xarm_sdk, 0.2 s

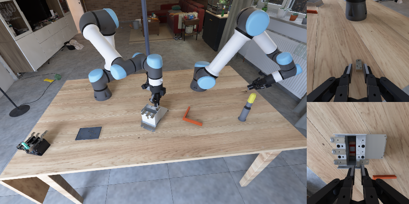R 421 20 172, 0 0 -100, -82 57 0, 14. L 197 790 54, -29 -72 -64, -93 37 0, 27. Camera 1102 -23 760, -76 2 -65, 8 100 -6
right.set_servo_cartesian([421.1, 19.9, 171.9, -179.9, 0.0, -124.5])
right.set_gripper_position(141)
left.set_servo_cartesian([197.4, 790.4, 54.4, -179.9, -50.5, -112.1])
left.set_gripper_position(271)

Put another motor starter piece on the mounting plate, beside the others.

right.set_servo_cartesian([421.0, 19.9, 171.9, -179.9, -0.1, -124.5])
left.set_servo_cartesian([192.4, 781.3, 45.8, -179.9, -50.5, -111.6])
left.set_gripper_position(279)
